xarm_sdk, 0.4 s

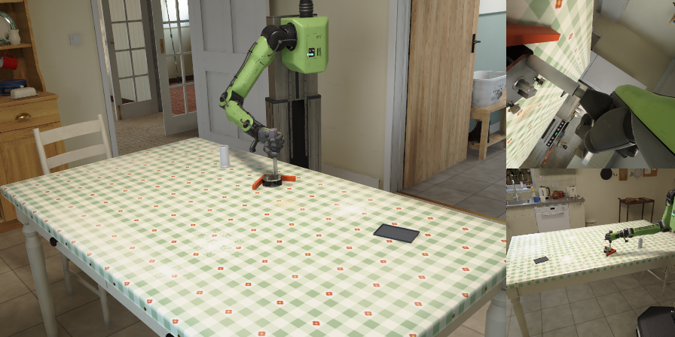R 540 -396 145, 84 -53 -9, 53 85 -5, 0, tips 35 63 103, 20 37 69, 5 36 69, -9 32 64. Base. Camera 2227 -1073 686, -89 32 -32, 35 93 -5
arm.set_servo_cartesian([539.8, -396.0, 144.6, -151.1, 84.4, 176.9])
arm.set_gripper_position(0)
arm.move_thumb(35.2, 63.3, 102.5)
arm.move_index(19.8, 36.6, 69.5)
arm.move_middle(5.3, 35.7, 68.9)
arm.move_ring(-9.2, 32.0, 64.0)
base.move(0.0, 0.0, 0.0)

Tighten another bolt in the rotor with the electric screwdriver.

arm.set_servo_cartesian([536.4, -398.2, 139.6, -143.7, 83.9, 184.4])
arm.move_thumb(34.6, 64.9, 101.5)
arm.move_index(21.3, 45.8, 56.2)
arm.move_middle(6.3, 43.7, 57.9)
arm.move_ring(-9.4, 41.0, 52.1)
